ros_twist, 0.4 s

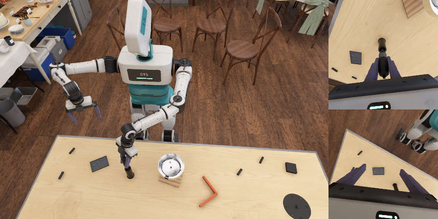R 410 -311 1069, 0 0 -100, -34 94 0, 128. L 614 -67 946, 23 -19 -95, 64 77 0, 30. Base. Camera 1083 234 2026, -63 -8 -77, -9 100 -3

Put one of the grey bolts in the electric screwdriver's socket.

right_twist: {linear: {x: 0.000, y: 0.000, z: 0.000}, angular: {x: 0.00, y: 0.00, z: 0.00}}
right_gripper: {position: 0.128}
left_twist: {linear: {x: 0.002, y: 0.000, z: 0.160}, angular: {x: 0.00, y: 0.00, z: 0.00}}
left_gripper: {position: 0.000}
cmd_vel: {linear: {x: 0.000, y: 0.000}, angular: {z: 0.000}}
